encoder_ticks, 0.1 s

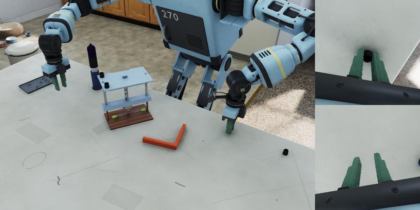R joints 98 35 -88 68 81 -79 -62, 601 -280 61, 0 0 -100, -100 -8 0, 27. L joints 101 85 -114 121 68 -60 -36, 321 423 15, 0 -1 -100, -98 -20 0, 16. Torso joints 436. Base. Camera 1160 797 762, -61 -54 -58, -66 75 -1
3162,2449,1045,2819,2970,1152,1348,27,3196,3011,751,3427,2823,1367,1640,16,436,0,0,2048

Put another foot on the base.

3162,2449,1045,2819,2970,1152,1348,27,3200,3016,756,3434,2828,1357,1638,0,436,0,0,2048
